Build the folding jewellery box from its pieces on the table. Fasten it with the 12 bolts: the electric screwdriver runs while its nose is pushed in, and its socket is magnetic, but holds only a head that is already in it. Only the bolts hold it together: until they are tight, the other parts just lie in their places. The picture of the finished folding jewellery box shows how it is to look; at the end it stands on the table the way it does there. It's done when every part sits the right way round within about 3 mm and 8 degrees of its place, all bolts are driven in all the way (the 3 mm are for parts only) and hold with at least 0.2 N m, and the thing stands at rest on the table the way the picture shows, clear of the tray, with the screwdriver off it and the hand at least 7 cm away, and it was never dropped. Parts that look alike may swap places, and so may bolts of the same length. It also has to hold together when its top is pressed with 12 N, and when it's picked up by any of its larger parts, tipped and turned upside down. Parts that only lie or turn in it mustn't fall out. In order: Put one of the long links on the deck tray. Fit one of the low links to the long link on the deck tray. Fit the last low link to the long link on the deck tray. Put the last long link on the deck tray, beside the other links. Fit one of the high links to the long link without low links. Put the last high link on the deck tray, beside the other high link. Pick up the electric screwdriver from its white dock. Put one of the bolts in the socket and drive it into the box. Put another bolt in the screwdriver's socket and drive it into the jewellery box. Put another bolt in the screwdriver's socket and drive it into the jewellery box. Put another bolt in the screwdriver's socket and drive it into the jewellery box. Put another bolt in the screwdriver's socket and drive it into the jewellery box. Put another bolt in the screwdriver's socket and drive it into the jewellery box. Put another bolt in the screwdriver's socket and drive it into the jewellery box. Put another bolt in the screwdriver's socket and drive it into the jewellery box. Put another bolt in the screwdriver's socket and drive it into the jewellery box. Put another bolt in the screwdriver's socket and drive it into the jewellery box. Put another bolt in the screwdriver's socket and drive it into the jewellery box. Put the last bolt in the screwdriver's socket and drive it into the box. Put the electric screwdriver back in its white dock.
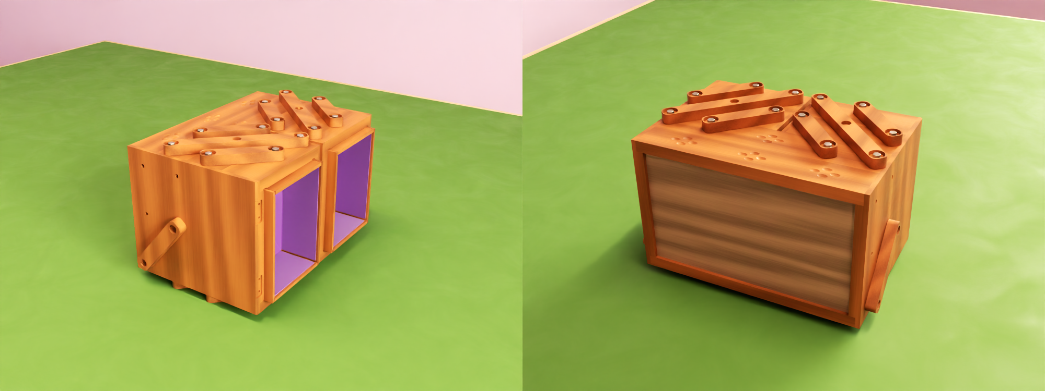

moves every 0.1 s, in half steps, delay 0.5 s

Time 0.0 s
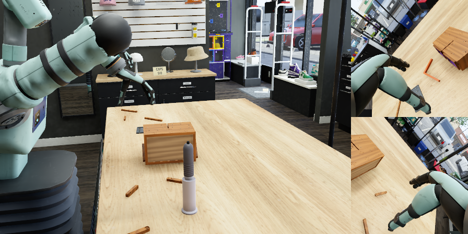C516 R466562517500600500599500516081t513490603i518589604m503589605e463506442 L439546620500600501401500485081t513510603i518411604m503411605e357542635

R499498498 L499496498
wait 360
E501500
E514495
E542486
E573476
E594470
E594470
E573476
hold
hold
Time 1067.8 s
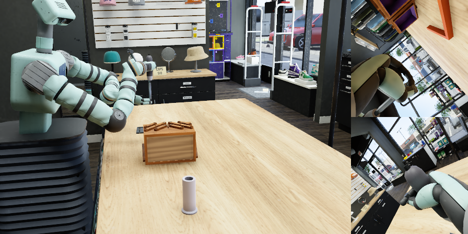C516 R465550670477509597597505523000t511546598i517525596m505535564e438589563 L469592653582516556444500583000t515466591i516456592m506464559e407574720

R495496495
hold
R499496494
R501496496e509492491
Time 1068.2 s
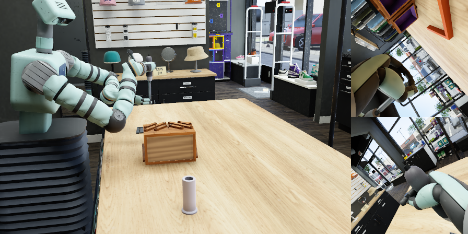C516 R464550670477509597597505523000t511546598i517525596m505535564e438590563 L469592653582516556444500583000t515466591i516456592m506464559e407574720

R500496498500496500500 Le506492499
R498496498500492500500
R493496497500490498500
R490496498499492496500
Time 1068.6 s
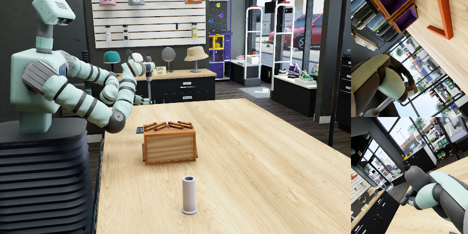C516 R464550669477509597597505523000t511546598i517525596m505535564e438590563 L469592653582516556444500583000t515466591i516456592m506464559e407574720

R485496496501500492500
R483496494502510490500 Li500502499
R485496494502516488500e477526511
R489496496504516487500
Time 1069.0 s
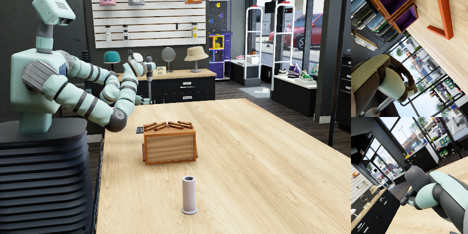C516 R464551669472508596596504527000t511546598i517525596m505535564e440588560 L469592653582516556444500583000t515466591i516456592m506464559e407574720

R490498498503508491500
R490500498501498494500e502500490
R491500497501492496500
R493498495499490496500
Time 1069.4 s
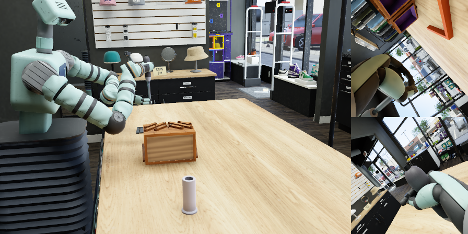C516 R462551668477509597597498523000t511546598i517525596m505535564e438590561 L469592653582516556444500583000t515466591i516456592m506464559e407574720

hold
R495496497
R496494499
R496492499 L498496498
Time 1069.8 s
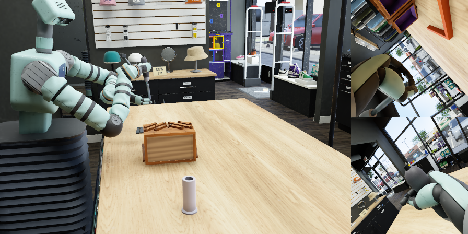C516 R460551668480508598597491521000t511546598i517525596m505535564e435593561 L469592653582516556444500583000t515466591i516456592m506464559e407574720

R498490498
R498488498 Lt500498499
R498484498
R496482499
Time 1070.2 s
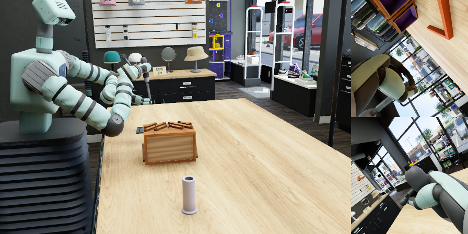C516 R459551668477508597597490523000t511546598i517525596m505535564e436592559 L469592653582516556444500583000t515466591i516456592m506464559e407574720

R496482499
R498484498
R498488498
hold
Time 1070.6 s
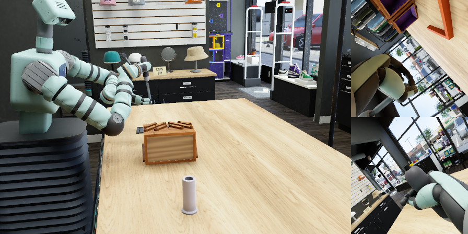C516 R459549668477508597597490523000t511546598i517525596m505535564e437591560 L469592653582516556444500583000t515466591i516456592m506464559e407573720

hold
hold
R498496498
hold
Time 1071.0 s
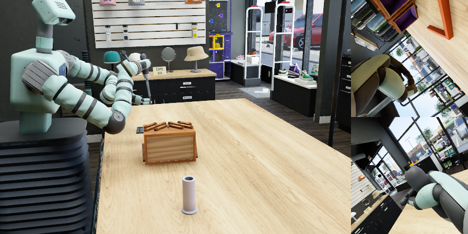C516 R459547668477508597597490523000t511546597i517525596m505535564e438590561 L469592653582516556444500583000t515465590i516456592m506464559e407573720

hold
hold
hold
hold
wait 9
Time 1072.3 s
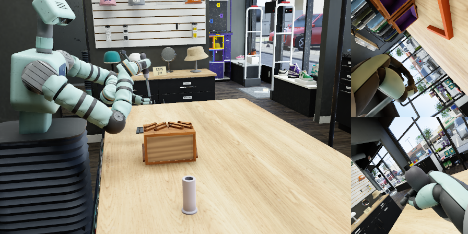C516 R459547668477508597597490523000t511546597i517525596m505535564e438590561 L469592653582516556444500583000t515465590i516456592m506464559e407573720

hold
hold
hold
hold
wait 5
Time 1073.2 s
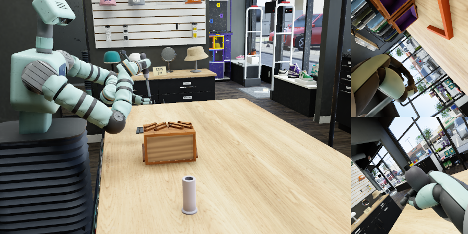C516 R459547668477508597597490523000t511546598i517525596m505535564e438590561 L469592653582516556444500583000t515465590i516456592m506464559e407573720

Ri502492495
hold
Ri502492494
Rt509512494i502491493
hold
Ri501493495
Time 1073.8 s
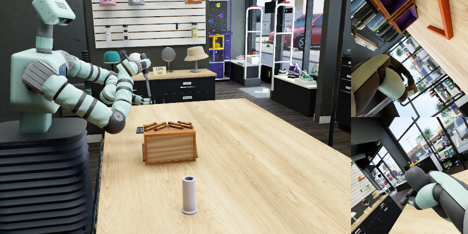C516 R459547668477508597597490523000t511546597i517526596m505535564e438590561 L469592653582516556444500583000t515465590i516456592m506464559e407573720

Rt509513493
hold
hold
Ri502492494
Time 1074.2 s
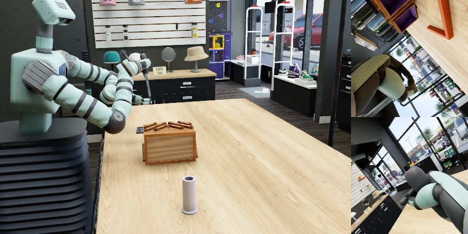C516 R459547668477508597597490523000t511546598i517525596m505535564e438590561 L469592653582516556444500583000t515465590i516456592m506464559e407573720

hold
Ri502492495
Ri501493495
hold
Ri502492494
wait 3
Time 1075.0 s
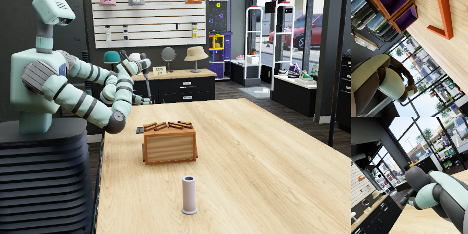C516 R459547668477508597597490523000t511546598i517526596m505535564e438590561 L469592653582516556444500583000t515465590i516456592m506464559e407573720

hold
hold
hold
hold
Ri501493495
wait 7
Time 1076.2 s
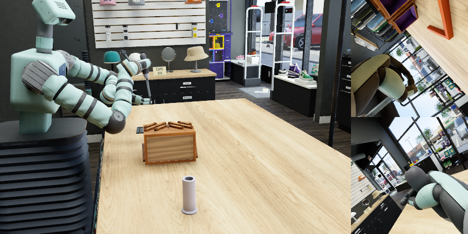C516 R459547668477508597597490523000t511546598i517525596m505535564e438590561 L469592653582516556444500583000t515465590i516456592m506464559e407573720

hold
hold
hold
hold
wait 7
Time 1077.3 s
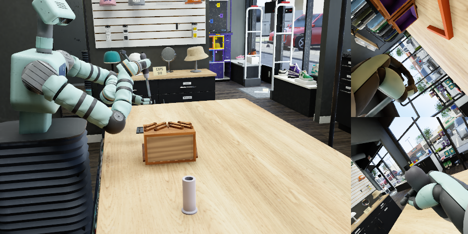C516 R459547668477508597597490523000t511546598i517525596m505535564e438590561 L469592653582516556444500583000t515465590i516456592m506464559e407573720

hold
hold
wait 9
R498492498 Lt501497498i501503498
R494480499 Lt501491495i502509495m500500499
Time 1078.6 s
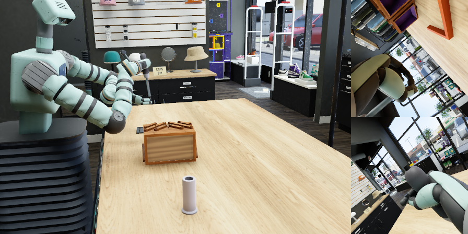C516 R459547668477508597597490523000t511546598i517525596m505535564e438590561 L469592653582516556444500583000t515465590i516456592m506464559e407573720

R495472493 Lt502485490i503514490m500500498
R503478469500502502500 Lt503482487i504517487m500500497
R512488444501504504500 Lt503482487
R515500421501504504500e500506429 Lt503482487m500500498
R517508411503506504500 L498498498m500500498
R516510407503506504500 L498498502494498501500t503482487
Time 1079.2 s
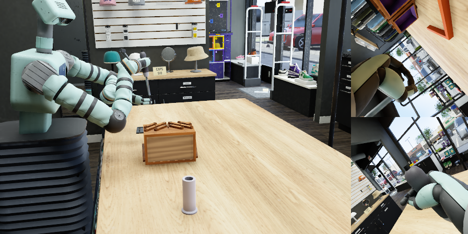C516 R459544668477508597597490523000t511546598i517525596m505535564e439588561 L469592653582516556444500583000t515465590i516457591m506464558e407573720

R517512409501506504500e482504410 L498500510486496502500t503483489i504515489m500500498
R521512410501506504500 L497502521476494504500t503483488m500499498
R525514409501506506500 L498504527470492504500i504515488m500499499
R523514410503506506500 L498506529469490507500t502488492i502511492m500500502
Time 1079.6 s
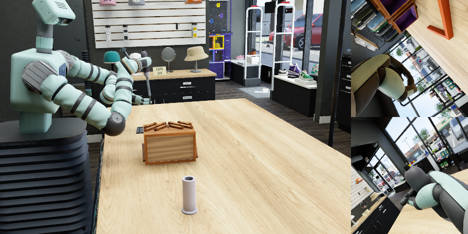C516 R463544652481506598598493519000t511546598i517525596m505535564e438590548 L469592653582516555444500583000t515464590i516458591m506464555e407573720

R523512410503508504500 L496508529467490507500t501497497i501503497m500501504
R521510410501508504500 L496506529467490507500t500504500i499496500m499501508
R518510414501506504500e463470415 L496506529467492509500t500503500m499499506e477490522
R517510423501506504500 L496508529467492509500t500504501i499496501m500500505
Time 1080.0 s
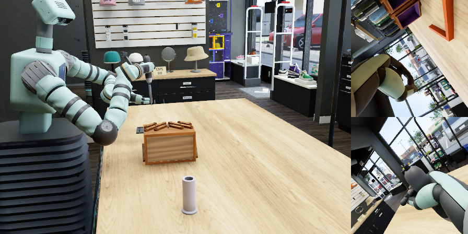C516 R468547632486504599599497514000t511546598i517525596m505535564e433591529 L469594657578528555440512579000t515464591i516457591m506463553e403574723

R515512435501504504500 L496510527469490511500t500503500i500497500m500500502
R509516462500502502500 L496512527470490513500m500500502
R502518486 L498514527467490511500t500502500
R499510496 L498514525468490513500
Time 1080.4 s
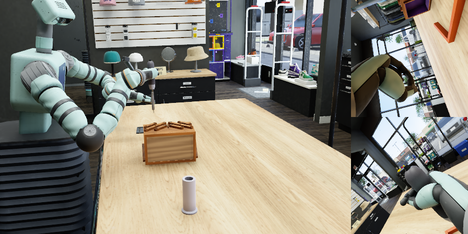C516 R473551612491502600600500509000t511546598i517525596m505535564e424588510 L468596664572547551433527570000t515466590i516454591m505464560e397574728

R498502500 L497516523470490515500e484486513
L499516522470490515500
L499518520470490515500
L499520520470490515500
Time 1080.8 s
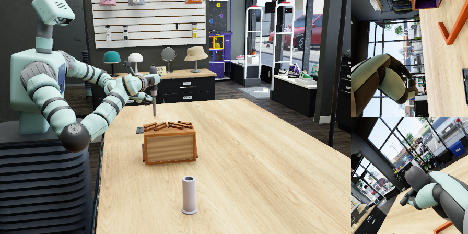C516 R476555603493502600600502507000t511546598i517525596m505535564e418585501 L468600670564564542426536557000t515469590i516452591m505464562e391573732

L499522520470492515500
L499522518470492517500
L498524516472490518500
L498524516472490518500
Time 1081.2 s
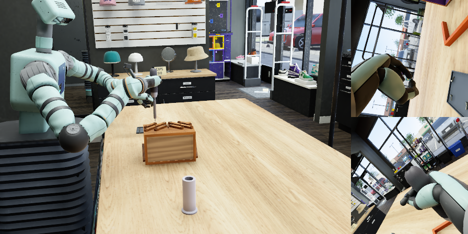C516 R476555603493502600600502507000t511546598i517525596m505535564e418585501 L468605674553580530418539541000t515470591i516451591m505463562e387570735

L498528516472490518500
L498530516473490520500
L500532516473490522500
L500532516475490522500e507488503
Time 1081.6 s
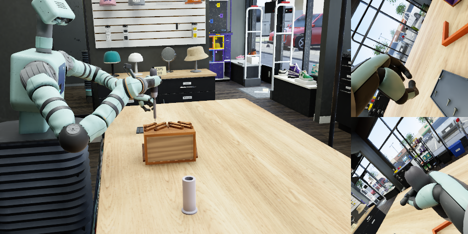C516 R476555603493502600600502507000t511546598i517525596m505535564e418585501 L468611678540591514410535527000t515470591i516451591m505463562e383568737

L498532514475490522500
L498530514475490522500
L500530514475492520500
L500526512476492518500
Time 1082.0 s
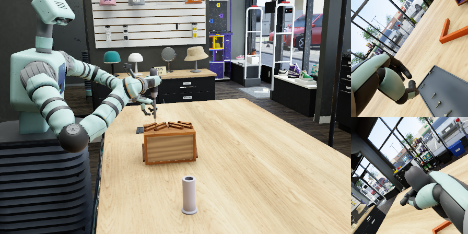C516 R476555603493502600600502507000t511546598i517525596m505535564e418585501 L467618680527596498405527515000t515470591i516451591m505463562e382568737

L499520510480492515500
L499514506487496510500
L499508504493498507500
L498502500497498505500
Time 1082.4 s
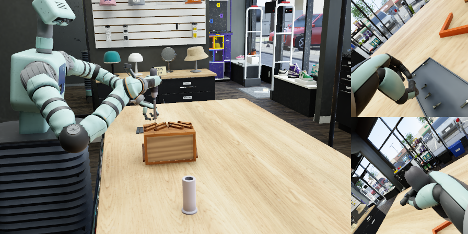C516 R476555603493502600600502507000t511546598i517525596m505535564e418585501 L467627684509597478401510502000t515470591i516451591m505463562e383565738

hold
hold
L498496500
hold
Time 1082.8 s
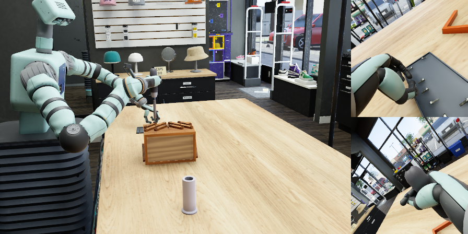C516 R476555603493502600600502507000t511546598i517525596m505535564e418585501 L467631685502595468400502498000t515470591i516451591m505463562e384565738

hold
hold
hold
hold
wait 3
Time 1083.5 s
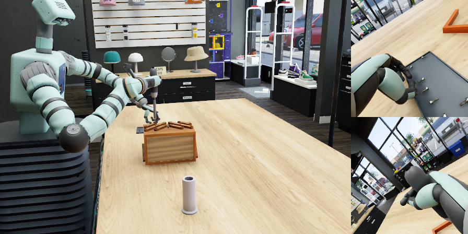C516 R476555603493502600600502507000t511546598i517525596m505535564e418585501 L467631685501595467400500497000t515470591i516451591m505463562e385564737

hold
hold
hold
hold
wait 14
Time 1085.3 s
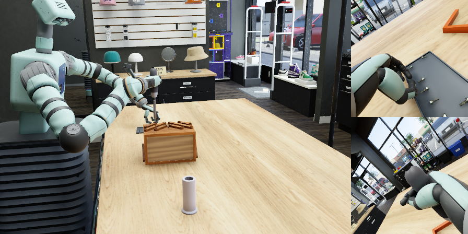C516 R476555603493502600600502507000t511546598i517525596m505535564e418585501 L467631685501595467400500497000t515470591i516451591m505463562e385564737

hold
hold
hold
hold
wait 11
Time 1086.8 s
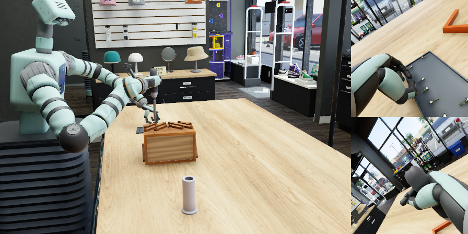C516 R476555603493502600600502507000t511546598i517525596m505535564e418585501 L467631685501595467400500497000t515470591i516451591m505463562e385564737

hold
hold
hold
hold
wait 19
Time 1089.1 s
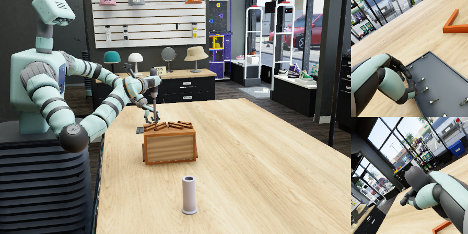C516 R476555603493502600600502507000t511546598i517525596m505535564e418585501 L467631685501595467400500497000t515470591i516451591m505463562e385564737

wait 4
R496498499500500500500
R494502499502500500500
R494504501
R496504501
R498502500
R498502500
R498502500
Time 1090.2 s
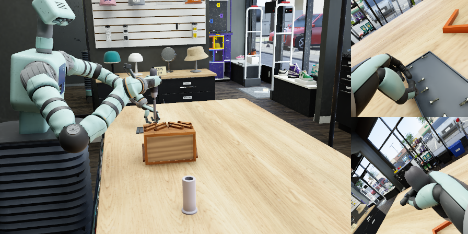C516 R475556603493501600600502507000t511546598i517525596m505535564e417586501 L467631685501595467400500497000t515470591i516451591m505463562e385564737

R498502500
hold
R498502500
hold
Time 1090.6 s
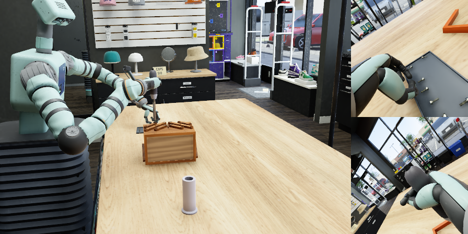C516 R475557603493500600600502507000t511546598i517525596m505535564e416587502 L467631685501595467400500497000t515470591i516451591m505463562e385564737

Rt508513493
hold
hold
R498498498
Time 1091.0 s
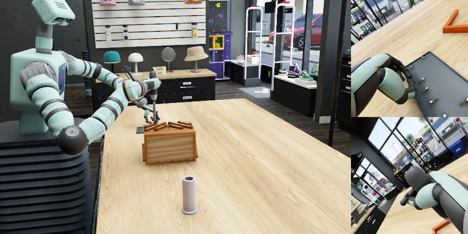C516 R475558603493501600600502507000t511546598i517525596m505535564e416587502 L467631685501595467400500497000t515470591i516451591m505463562e385564737

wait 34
R498498498
R498496498
hold
hold
hold
R498496498
hold
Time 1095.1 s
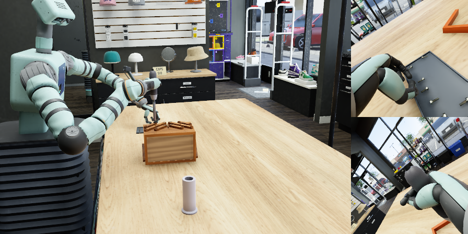C516 R475558603493501600600502507000t511547597i517525596m505535564e417587502 L467631685501595467400500497000t515470591i516451591m505463562e385564737

R498496498
R496496499
hold
R496498499
R497498496
R497498496
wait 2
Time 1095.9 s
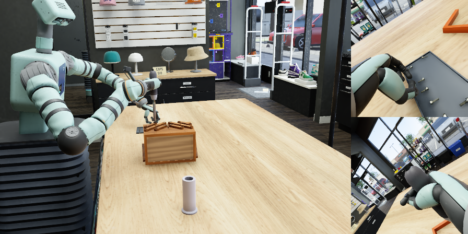C516 R475558603493500600600502507000t511547597i517525596m505535564e416587502 L467631685501595467400500497000t515470591i516451591m505463562e385564737

R500498500
hold
R500496500
R498496502
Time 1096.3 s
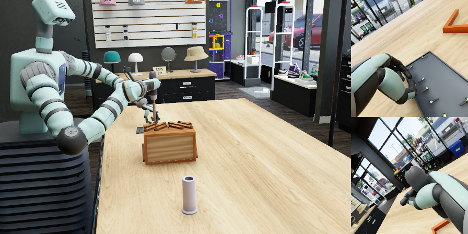C516 R475558602493500600600502507000t511547597i517525596m505535564e416587501 L467631685501595467400500497000t515470591i516451591m505463562e385564737

R496498503
R494498501
R494498501
hold
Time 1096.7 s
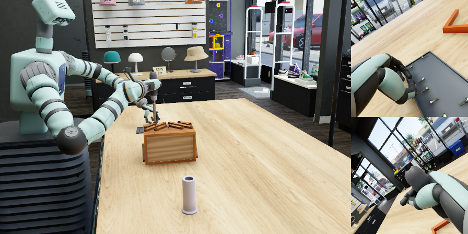C516 R475558603493500600600502507000t511547597i517525596m505535564e416586501 L467631685501595467400500497000t515470591i516451591m505463562e385564737

R496498501
R498498498
hold
Rt509513493
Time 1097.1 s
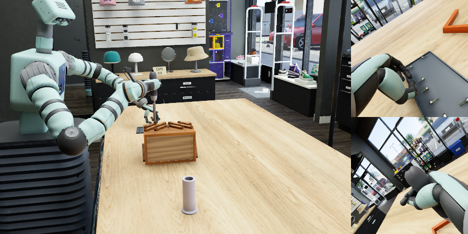C516 R475558603493500600600502507000t511547597i517525596m505535564e416587502 L467631685501595467400500497000t515470591i516451591m505463562e385564737

hold
hold
hold
Re499512510
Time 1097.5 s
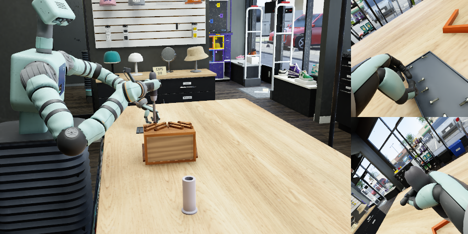C516 R475559603493500600600502507000t511547597i517525596m505535564e416587502 L467631685501595467400500497000t515470591i516451591m505463562e385564737

hold
R498496500
hold
hold
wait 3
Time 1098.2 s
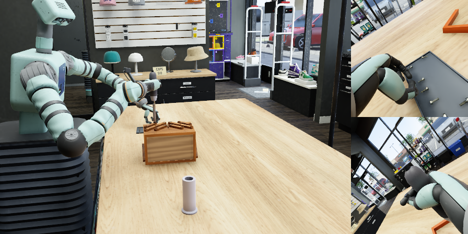C516 R475559603493500600600502507000t511547597i517525596m505535564e415589503 L467631685501595467400500497000t515470591i516451591m505463562e385564737

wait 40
R498500498
R498502498
R498504500
R498504500
R498506500
hold
hold
hold
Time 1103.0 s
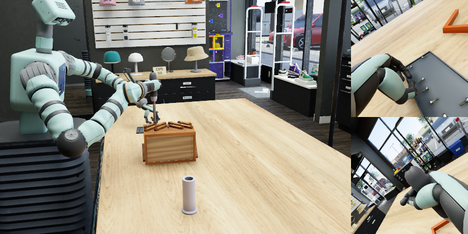C516 R475559603493500600600502507000t511547597i517525596m505535564e415589503 L467631685501595467400500497000t515470591i516451591m505463562e385564737

R498502498
hold
R498504498
hold
